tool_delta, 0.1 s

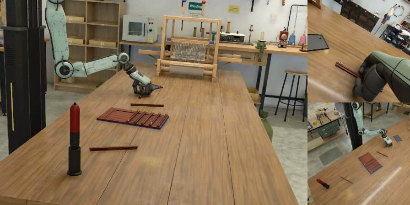R -28 568 2118, 2 99 14, 99 0 -17, 7, tips 22 38 128, 24 75 131, 7 52 90, -13 48 80. Base. Camera 566, 2 28 96, 100 -7 0

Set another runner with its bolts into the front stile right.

R500500501500500500493t500506497i501494497m501500496r500500496 B500500500
